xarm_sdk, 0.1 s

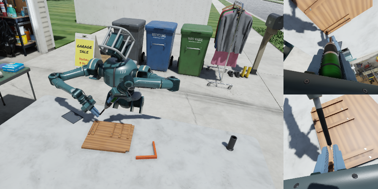R 385 -33 101, 0 71 -70, 100 0 0, 12. L 387 80 242, 0 -57 -82, 79 -50 35, 35. Base. Camera 1360 533 930, -83 -21 -51, -27 96 4
right.set_servo_cartesian([385.1, -33.4, 100.5, -179.8, -45.6, 89.9])
right.set_gripper_position(92)
left.set_servo_cartesian([387.2, 79.5, 242.1, 156.8, 26.7, 46.5])
left.set_gripper_position(269)
base.move(0.0, 0.0, 0.0)

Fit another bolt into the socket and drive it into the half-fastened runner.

right.set_servo_cartesian([384.3, -34.0, 101.5, -179.8, -45.7, 89.9])
left.set_servo_cartesian([386.0, 84.6, 248.2, 157.3, 26.2, 46.2])
left.set_gripper_position(0)
base.move(-0.1, 0.0, 0.0)
